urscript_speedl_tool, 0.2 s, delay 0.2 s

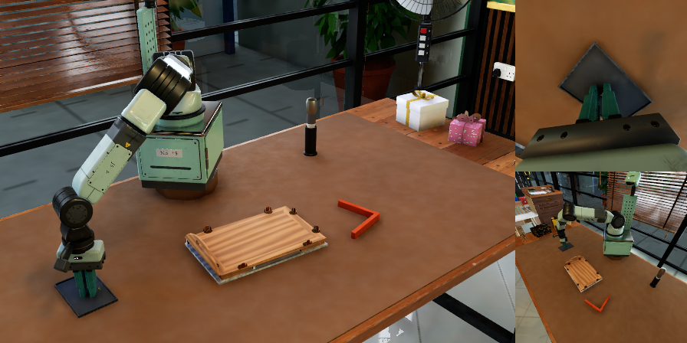R -413 858 1113, 0 100 0, -100 0 -3, 11. Camera 875, -1 45 89, 100 2 0

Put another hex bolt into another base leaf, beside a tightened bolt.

speedl(in_tool([0.000, 0.000, 0.000, 0.00, 0.00, 0.00]), a=5)
rq_move(238)
